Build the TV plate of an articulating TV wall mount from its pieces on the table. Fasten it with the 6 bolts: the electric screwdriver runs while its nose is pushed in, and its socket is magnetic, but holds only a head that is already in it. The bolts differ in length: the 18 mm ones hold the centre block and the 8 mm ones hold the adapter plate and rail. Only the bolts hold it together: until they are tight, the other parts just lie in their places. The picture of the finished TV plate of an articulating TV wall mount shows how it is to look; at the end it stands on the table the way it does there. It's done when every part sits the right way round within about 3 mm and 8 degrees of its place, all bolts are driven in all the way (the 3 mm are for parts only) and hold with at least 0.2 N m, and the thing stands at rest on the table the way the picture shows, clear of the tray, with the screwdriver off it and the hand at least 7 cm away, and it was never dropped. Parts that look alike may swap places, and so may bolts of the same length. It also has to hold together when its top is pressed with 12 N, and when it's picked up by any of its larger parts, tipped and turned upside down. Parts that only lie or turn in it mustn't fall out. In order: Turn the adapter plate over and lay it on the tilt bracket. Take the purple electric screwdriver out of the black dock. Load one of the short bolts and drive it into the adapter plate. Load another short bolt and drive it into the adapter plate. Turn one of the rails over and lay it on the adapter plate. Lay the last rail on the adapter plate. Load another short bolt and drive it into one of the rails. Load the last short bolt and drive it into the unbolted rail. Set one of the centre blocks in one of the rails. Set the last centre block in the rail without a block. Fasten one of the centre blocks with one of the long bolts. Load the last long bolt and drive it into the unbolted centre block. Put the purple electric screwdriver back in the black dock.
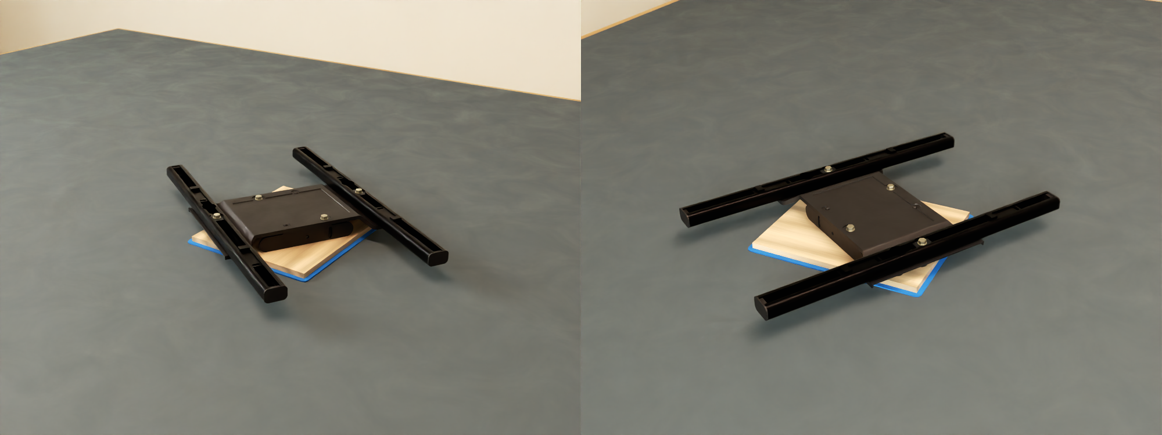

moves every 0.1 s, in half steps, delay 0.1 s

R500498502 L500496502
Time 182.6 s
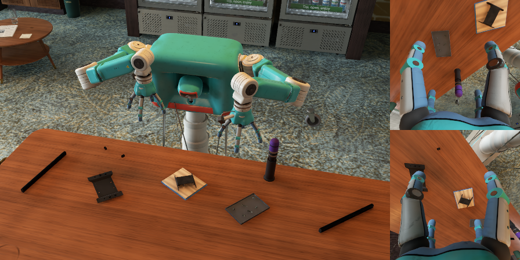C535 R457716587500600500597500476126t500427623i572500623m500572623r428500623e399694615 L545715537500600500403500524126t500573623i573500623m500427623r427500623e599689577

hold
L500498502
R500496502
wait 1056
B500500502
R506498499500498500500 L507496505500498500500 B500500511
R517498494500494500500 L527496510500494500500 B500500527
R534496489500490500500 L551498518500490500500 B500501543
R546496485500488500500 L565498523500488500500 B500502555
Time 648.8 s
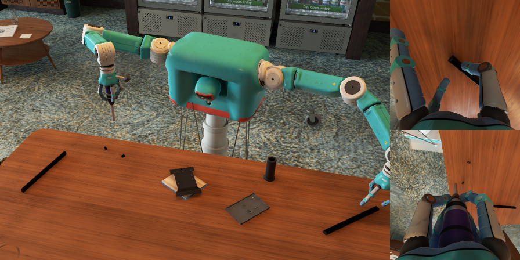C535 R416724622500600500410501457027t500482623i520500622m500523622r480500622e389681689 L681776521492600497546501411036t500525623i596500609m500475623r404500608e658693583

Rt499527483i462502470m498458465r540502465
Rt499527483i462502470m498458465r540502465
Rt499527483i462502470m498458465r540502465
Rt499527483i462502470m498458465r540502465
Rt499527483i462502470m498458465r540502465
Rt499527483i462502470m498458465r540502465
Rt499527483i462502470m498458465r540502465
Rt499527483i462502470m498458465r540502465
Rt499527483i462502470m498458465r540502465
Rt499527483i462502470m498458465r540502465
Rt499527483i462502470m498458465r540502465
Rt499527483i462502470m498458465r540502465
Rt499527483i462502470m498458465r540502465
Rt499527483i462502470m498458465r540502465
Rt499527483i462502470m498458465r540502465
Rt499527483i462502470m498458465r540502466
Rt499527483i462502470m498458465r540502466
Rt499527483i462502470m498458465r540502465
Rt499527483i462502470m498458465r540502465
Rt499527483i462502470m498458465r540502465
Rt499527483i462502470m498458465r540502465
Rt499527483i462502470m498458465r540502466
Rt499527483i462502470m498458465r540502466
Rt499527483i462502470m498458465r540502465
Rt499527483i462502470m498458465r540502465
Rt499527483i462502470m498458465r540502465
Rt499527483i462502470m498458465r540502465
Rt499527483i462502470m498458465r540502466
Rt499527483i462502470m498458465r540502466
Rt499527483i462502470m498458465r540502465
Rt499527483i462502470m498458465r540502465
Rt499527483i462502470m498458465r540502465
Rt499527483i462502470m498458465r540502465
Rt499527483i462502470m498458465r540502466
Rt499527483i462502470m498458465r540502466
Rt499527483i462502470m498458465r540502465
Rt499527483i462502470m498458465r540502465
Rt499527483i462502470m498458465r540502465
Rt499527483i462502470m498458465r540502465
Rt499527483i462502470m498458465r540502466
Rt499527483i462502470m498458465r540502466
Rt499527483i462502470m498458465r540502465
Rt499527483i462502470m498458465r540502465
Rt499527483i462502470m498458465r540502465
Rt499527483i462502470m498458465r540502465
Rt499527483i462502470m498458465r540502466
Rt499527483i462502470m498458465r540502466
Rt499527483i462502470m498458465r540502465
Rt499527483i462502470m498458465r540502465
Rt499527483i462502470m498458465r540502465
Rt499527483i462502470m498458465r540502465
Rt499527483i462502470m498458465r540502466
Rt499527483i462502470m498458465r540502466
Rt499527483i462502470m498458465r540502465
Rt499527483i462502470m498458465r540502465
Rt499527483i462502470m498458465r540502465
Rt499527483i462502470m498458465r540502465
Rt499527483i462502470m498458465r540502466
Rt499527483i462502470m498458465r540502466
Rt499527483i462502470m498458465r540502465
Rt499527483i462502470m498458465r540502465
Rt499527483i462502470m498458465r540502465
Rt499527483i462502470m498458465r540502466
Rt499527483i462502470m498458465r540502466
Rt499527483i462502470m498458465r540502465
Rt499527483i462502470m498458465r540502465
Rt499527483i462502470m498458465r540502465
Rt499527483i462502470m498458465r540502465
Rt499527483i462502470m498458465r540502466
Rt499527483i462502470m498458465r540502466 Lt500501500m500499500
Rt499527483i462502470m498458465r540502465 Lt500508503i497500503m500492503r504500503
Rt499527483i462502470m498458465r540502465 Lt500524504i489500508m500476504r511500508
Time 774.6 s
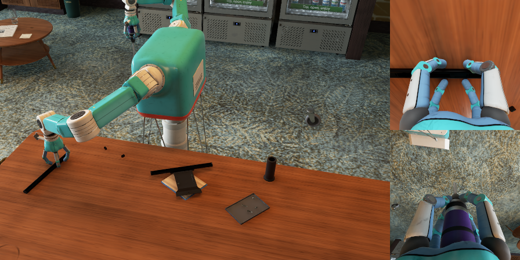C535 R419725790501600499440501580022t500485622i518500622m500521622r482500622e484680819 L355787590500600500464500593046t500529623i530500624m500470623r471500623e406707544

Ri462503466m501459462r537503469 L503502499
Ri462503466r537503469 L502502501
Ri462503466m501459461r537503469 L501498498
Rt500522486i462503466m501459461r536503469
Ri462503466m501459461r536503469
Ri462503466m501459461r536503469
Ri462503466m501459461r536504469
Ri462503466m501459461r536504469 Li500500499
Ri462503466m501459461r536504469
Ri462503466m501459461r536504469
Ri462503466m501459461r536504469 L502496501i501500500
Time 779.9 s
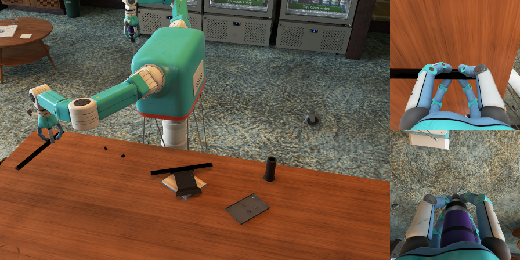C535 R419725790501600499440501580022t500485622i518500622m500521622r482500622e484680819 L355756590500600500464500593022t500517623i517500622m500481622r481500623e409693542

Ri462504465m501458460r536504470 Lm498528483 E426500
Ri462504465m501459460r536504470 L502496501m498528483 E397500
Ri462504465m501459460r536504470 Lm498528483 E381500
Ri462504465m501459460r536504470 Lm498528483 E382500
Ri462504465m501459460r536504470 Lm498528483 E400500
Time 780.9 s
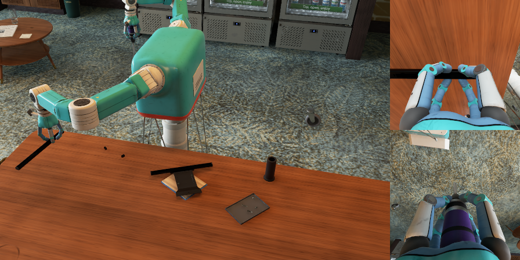C535 R419725790501600499440501580022t500485622i518500622m500521622r482500622e485680819 L355756590500600500464500593022t500517623i517500622m500481622r481500623e409693542

Ri462504465m501459460r536504470 Lm497528483
Ri462504465m501459460r536504470 Lm497528483
Ri462504465m501459460r536504470 Lm497528483
Ri462504465m501459460r536504470 Lm497528483
Ri462504465m501459460r536504470 Lm497528483
Ri462504465m501459460r536504470 Lm497528483
Ri462504465m501459460r536504470 Lm497528483
Ri462504465m501459460r536504470 Lm497528483
Ri462504465m501459460r536504470 Lm497528483
Ri462504465m501459460r536504470 Lm497528483
Ri462504465m501459460r536504470 Lm497528483
Ri462504465m501459460r536504470 Lm497528483
Ri462504465m501459460r536504470 Lm497528483 B500500499
R507496503i462504465m501459460r536504470 L499496504500502500500t499479487m497528483 B500500493
R514496507500504500500t500520488i462504465m501459460r536504470 L493496512500504500500t499479487m497528483 B500500486
R520494507i462504465m501459460r536504470 L490496517500504500500t499479488m497528483 B500500486
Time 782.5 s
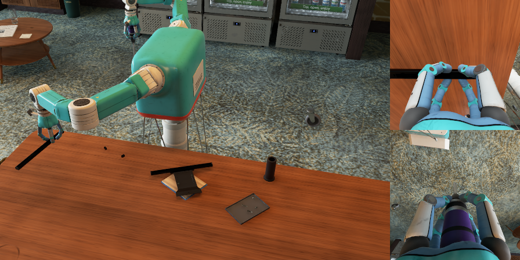C535 R419725790501600500441501581022t500485622i518500622m500521622r482500622e486679818 L354756591500600500465500594022t500517623i517500622m500481622r481500623e408693543

R513494503i462504465m501459460r536504470 L498496509t499479488m497528483
R497494497i462504465m501458459r536504470 L507498494500498500500t499479488i474500484m497528483
R488496495500498500500i462504465m501458459r536504470 L511498487t499479488m497528483
R491496496i462504465m501459460r536504470 L508498492t499479488m497528483
R498496499500498500500i462504465m501459460r536505470 L505496495501498502500t499479487m496528483
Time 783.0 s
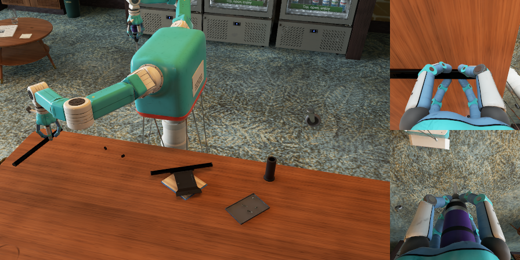C535 R423725792501600499444501583022t500485622i518500622m500521622r482500622e490679818 L352756595501600500468500595022t500517623i517500622m500481622r481500623e404694544

R499494498i462504465m501459460r536505470 L505496495t499479487m496528483
R499494498i462504465m501458459r536505470 Lt499479487m496528483
R499494498i462504465m501458459r536505470 Lt499479487m496528483
Ri462504465m501459460r536505470 Lt499479488m496528483
Ri462504465m501459460r536505470 Lt499479488m496528483
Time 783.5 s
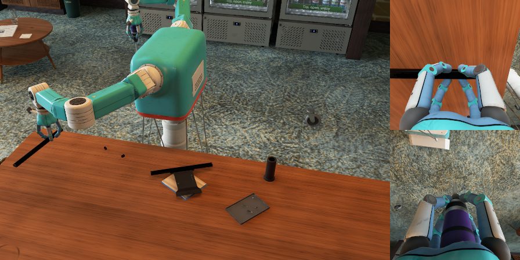C535 R422725792501600499443501582022t500485622i518500622m500521622r482500622e489680818 L352756594500600501467499594022t500517623i517500622m500481622r481500623e405693544

Ri462504465m501459460r536505470 Lt499479487m496528483 B500500500
R502496499i462504465m501458459r536505470 Lt499479487m496528483
Ri462504465m501458459r536505470 Lt499479487m496528483
Ri462504465m501459460r536505470 Lt499479488m496528483
Ri462504465m501459460r536505470 Lt499479488m496528483 B495500500
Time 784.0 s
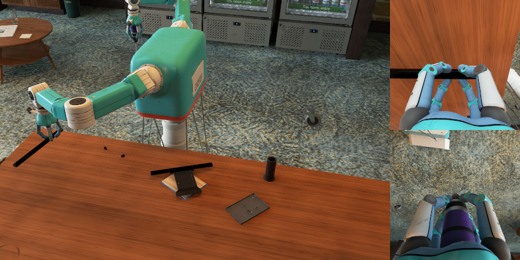C535 R422725791501600499443501582022t500485622i518500622m500521622r482500622e489680818 L353756594500600501467499594022t500517623i517500622m500481622r481500623e405693544

Ri462504465m501459460r536505470 Lt499479487m496528483 B484500501
R505492497i462504465m501458459r536505470 L507494496t499479487m496528483 B472500501
R510490497i462504465m501458459r536505470 L508494498t499479487m496528483 B461500499
Ri462504465m501459460r536505470 Lt499479487m496528483 B451501499
Ri462504465m501459460r536505470 L500498500t499479487i475500484m496528483 B443501500
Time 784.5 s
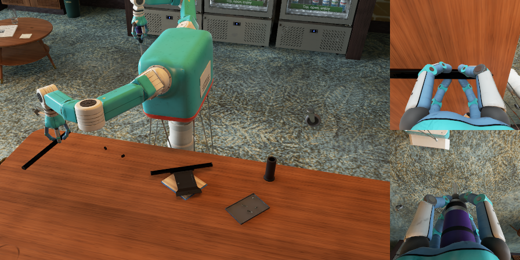C535 R432725788501600499442501582022t500485622i518500622m500521622r482500622e499680815 L364756590500600501466500594022t500517623i517500622m500481622r481500623e417693540

R503496497i462504465m501459460r536505471 Lt499479487m496528483 B439501500
R501494496i462504465m501458459r536505470 L505496495t499479487m496528483 B439501502
R497496497i462504465m501458459r536505470 L503498495t499479488m496528484 B440501503
R496496499i462504465m501459460r536505471 L503498495t499479488m496528484 B444501503
R498494499500498500500i462504465m501459460r536505470 L503496497500498500500t499479487m496528483 B452500504
